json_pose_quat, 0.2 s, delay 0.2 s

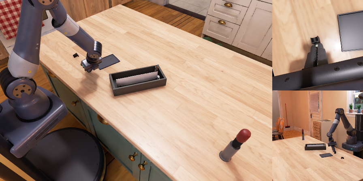R 432 -8 28, 12 46 -88, 97 -25 0, 5. Base. Camera -132 -682 748, 58 35 -74, 53 -85 0
{"arm": {"position": [0.432, -0.008, 0.028], "rotation": [0.150, -0.766, -0.593, -0.198], "gripper": 0.005}, "base": [0.000, 0.000, 0.000]}

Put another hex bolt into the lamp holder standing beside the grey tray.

{"arm": {"position": [0.433, -0.006, 0.025], "gripper": 0.006}}
